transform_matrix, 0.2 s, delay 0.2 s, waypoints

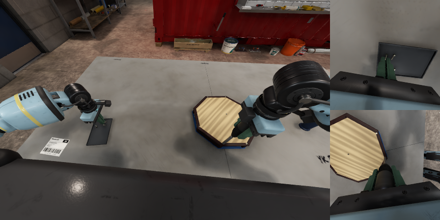R 379 -244 183, 0 0 -100, -100 0 0, 36. L 460 376 15, 0 1 -100, -100 -7 0, 2. Base. Head 5 54. Camera 187 6 539, 59 5 -81, 9 -100 0
right matrix: -0.002 -1.000 0.005 0.379 -1.000 0.002 0.001 -0.244 -0.001 -0.005 -1.000 0.183; gripper: 0.036
left matrix: 0.070 -0.998 -0.002 0.460 -0.998 -0.070 0.005 0.376 -0.005 0.001 -1.000 0.015; gripper: 0.002
base: 0.000 0.000 0.000
head: 0.086 0.944

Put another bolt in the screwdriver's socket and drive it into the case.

right matrix: -0.002 -1.000 0.004 0.379 -1.000 0.002 0.000 -0.244 0.000 -0.004 -1.000 0.180; gripper: 0.000
left matrix: 0.068 -0.998 -0.005 0.461 -0.998 -0.068 0.004 0.376 -0.004 0.004 -1.000 0.014; gripper: 0.000
